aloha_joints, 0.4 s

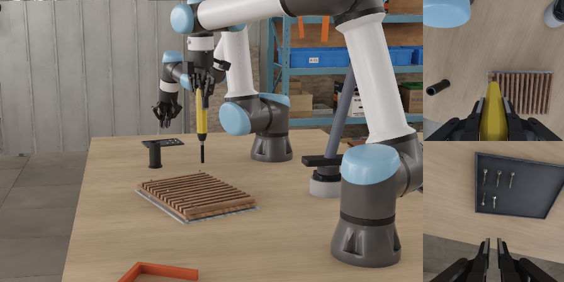R joints -58 10 133 160 94 12, 412 -770 71, 11 -29 -95, 94 33 0, 12. L joints 52 20 80 100 90 -107, 343 -156 255, -2 0 -100, -36 93 0, 29. Camera 569 1569 539, -14 -96 -23, -99 15 0
[0.901, 0.342, 1.401, 1.737, 1.565, -1.870, 0.34, -1.018, 0.176, 2.315, 2.797, 1.636, 0.209, 0.15]

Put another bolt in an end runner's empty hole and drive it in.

[0.893, 0.347, 1.413, 1.753, 1.566, -1.878, 0.23, -1.018, 0.176, 2.315, 2.797, 1.636, 0.209, 0.15]
